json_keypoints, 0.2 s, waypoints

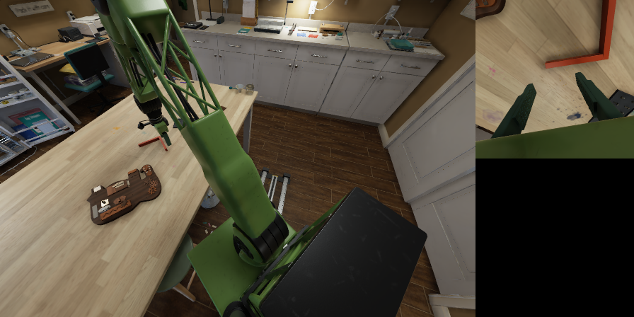R 759 32 67, 1 1 -100, 100 -1 1, 74. Base. Camera -2 145 710, 48 -41 -78, -65 -76 0
{"arm": {"points": [758.0, 30.6, 186.9, 712.2, 32.6, 66.4, 806.6, 31.2, 67.5]}, "base": [0.0, 0.0, 0.000]}

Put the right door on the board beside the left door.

{"arm": {"points": [772.1, 1.7, 187.9, 728.5, 15.9, 67.4, 819.1, -10.7, 68.5]}, "base": [-0.1, 0.2, 0.000]}
